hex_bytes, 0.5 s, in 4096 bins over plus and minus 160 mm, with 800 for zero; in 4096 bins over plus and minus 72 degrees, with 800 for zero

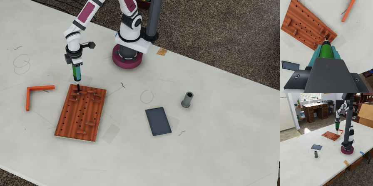R -176 1080 844, 0 100 0, -45 0 89, 34. Camera 1255, 9 82 57, 99 -11 0

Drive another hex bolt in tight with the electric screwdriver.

819813812800800800FE7
